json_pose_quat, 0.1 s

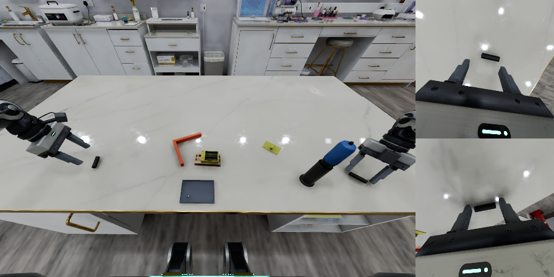R 360 -557 778, -30 28 -91, -68 -73 0, 61. L 425 471 816, 8 -33 -94, -98 -21 -1, 66. Base. Head 0 48. Camera 119 0 1237, 67 0 -74, 0 -100 0
{"right": {"position": [0.360, -0.557, 0.778], "rotation": [0.075, -0.910, 0.360, 0.193], "gripper": 0.061}, "left": {"position": [0.425, 0.471, 0.816], "rotation": [0.106, 0.767, -0.618, 0.136], "gripper": 0.066}, "base": [0.000, 0.000, 0.000], "head": [-0.001, 0.837]}

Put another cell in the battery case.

{"right": {"gripper": 0.038}, "left": {"position": [0.424, 0.471, 0.816]}, "head": [-0.001, 0.835]}
